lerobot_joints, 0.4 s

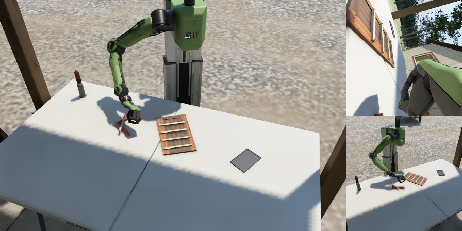R joints -38 51 97 16 -2, 374 -378 74, 69 -20 -70, 55 77 32, 0, tips 18 40 106, 20 52 108, 6 44 68, -10 41 61. Torso joints 764. Base. Camera 1632 -344 1197, -75 12 -65, 16 99 -1
{"j1.pos": -37.7, "j2.pos": 50.7, "j3.pos": 97.0, "j4.pos": 16.0, "j5.pos": -2.3, "grip.pos": 0, "thumb_x.pos": 17.8, "thumb_y.pos": 39.6, "thumb_z.pos": 105.9, "index_x.pos": 19.5, "index_y.pos": 52.4, "index_z.pos": 107.8, "middle_x.pos": 6.2, "middle_y.pos": 44.1, "middle_z.pos": 68.4, "ring_x.pos": -9.9, "ring_y.pos": 41.3, "ring_z.pos": 60.8, "t1.pos": 763.5, "forward.pos": 0.0, "left.pos": 0.0, "turn_left.pos": 0.0}

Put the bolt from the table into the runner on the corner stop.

{"j1.pos": -37.6, "j2.pos": 50.6, "j3.pos": 97.3, "j4.pos": 15.6, "j5.pos": -2.4, "grip.pos": 0, "thumb_x.pos": 17.8, "thumb_y.pos": 41.4, "thumb_z.pos": 104.8, "index_x.pos": 19.3, "index_y.pos": 50.5, "index_z.pos": 106.5, "middle_x.pos": 6.1, "middle_y.pos": 43.7, "middle_z.pos": 68.8, "ring_x.pos": -9.9, "ring_y.pos": 41.4, "ring_z.pos": 60.8, "t1.pos": 763.5, "forward.pos": 1.6, "left.pos": 0.0, "turn_left.pos": 0.3}
